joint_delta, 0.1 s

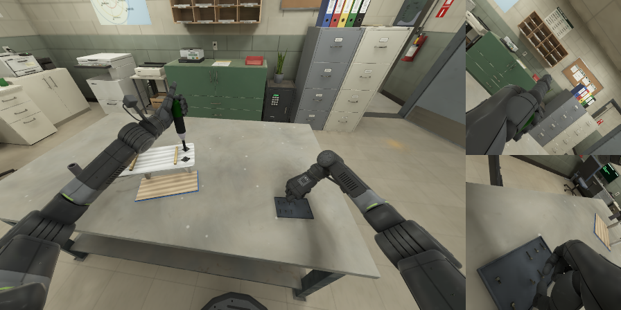R joints 58 28 -49 55 89 -94 -103, 520 -201 783, 6 4 -100, -48 88 0, 3, tips 18 34 107, 18 60 108, 6 43 74, -10 40 66, -21 40 59. L joints 47 50 -31 102 30 -20 119, 626 228 1160, 54 -84 5, -83 -54 -12, 0, tips 66 -95 80, 22 -44 80, 5 -41 79, -11 -38 77, -29 -46 78. Torso joints 279. Base. Head 7 38. Camera 103 11 1378, 75 10 -65, 13 -99 -1

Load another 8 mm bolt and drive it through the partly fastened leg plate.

R498500500500500501499500i500500500m500500500r500500500l500500500 L488492507496492506504501t498499500i500500495m501498495r500499496l500500499 B500500500
